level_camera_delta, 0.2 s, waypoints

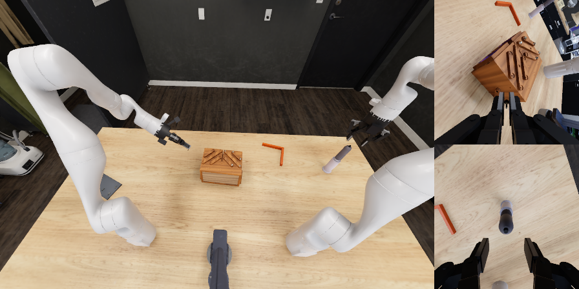R 626 552 488, 0 100 0, 84 0 -55, 50. L -155 625 515, 78 61 -17, 39 -68 -62, 6. Camera 1581, 0 77 64, 100 0 0

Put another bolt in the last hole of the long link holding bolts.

R500500500 L527500500517514490499
